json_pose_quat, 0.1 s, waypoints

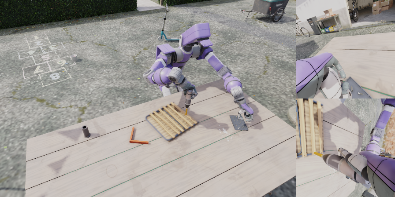R 628 -280 287, 75 15 -65, -48 80 -37, 0, tips 69 93 79, 21 49 93, 5 42 78, -13 45 54. L 768 92 66, 17 -20 -96, -76 -65 0, 4, tips 17 -33 106, 18 -61 108, 6 -43 74, -10 -40 66. Base. Camera 1320 -912 1063, -70 31 -64, 42 91 -1
{"right": {"position": [0.628, -0.280, 0.287], "rotation": [0.415, -0.311, 0.852, -0.066], "gripper": 0.000, "thumb": [0.069, 0.093, 0.079], "index": [0.021, 0.049, 0.093], "middle": [0.005, 0.042, 0.078], "ring": [-0.013, 0.045, 0.054]}, "left": {"position": [0.768, 0.092, 0.066], "rotation": [0.056, 0.899, -0.416, 0.122], "gripper": 0.004, "thumb": [0.017, -0.033, 0.106], "index": [0.018, -0.061, 0.108], "middle": [0.006, -0.043, 0.074], "ring": [-0.010, -0.040, 0.066]}, "base": [0.000, 0.000, 0.000]}

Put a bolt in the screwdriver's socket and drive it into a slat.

{"right": {"position": [0.627, -0.280, 0.289], "rotation": [0.413, -0.312, 0.853, -0.065], "thumb": [0.065, 0.095, 0.081], "index": [0.021, 0.045, 0.087], "middle": [0.005, 0.043, 0.072], "ring": [-0.013, 0.046, 0.052]}, "left": {"position": [0.762, 0.083, 0.048], "rotation": [0.060, 0.906, -0.395, 0.138], "middle": [0.006, -0.044, 0.074]}, "base": [0.000, 0.001, 0.001]}
